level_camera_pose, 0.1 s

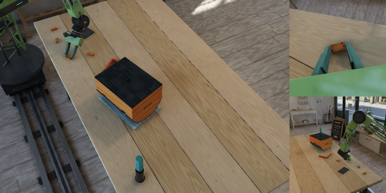R -505 1355 1456, -35 70 -62, -87 0 50, 43. Base. Camera 1368, -1 77 63, 100 1 0
R374839614465570438413500550043 B500500500

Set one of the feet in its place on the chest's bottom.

R374838614465570438413500550033
